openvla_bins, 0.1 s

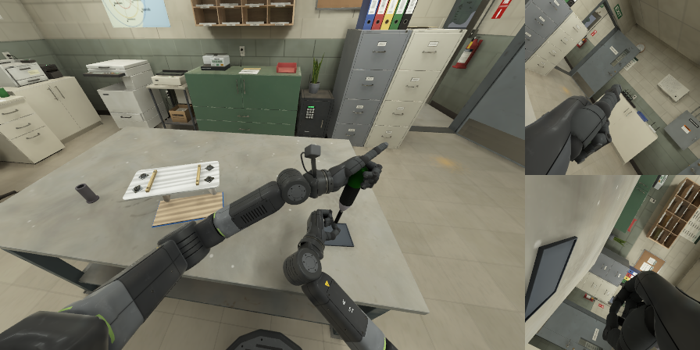R 240 156 571, 93 -5 35, -31 -62 72, 0, tips 18 41 106, 19 53 108, 7 44 69, -10 41 62, -21 40 56. L 292 11 397, 87 33 -37, -49 65 -58, 0, tips 65 -95 80, 22 -33 66, 5 -36 72, -11 -33 71, -28 -43 75. Base. Head 7 38. Camera 1376, -1 -76 -65

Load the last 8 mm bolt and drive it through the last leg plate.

128 128 128 128 128 128 0 128 128 128 128 128 128 128 128 128 128 128 128 128 128 128 128 128 128 128 128 128 1 128 128 128 128 128 128 128 128 128 128 128 128 128 128 128 128 128 128 128 128
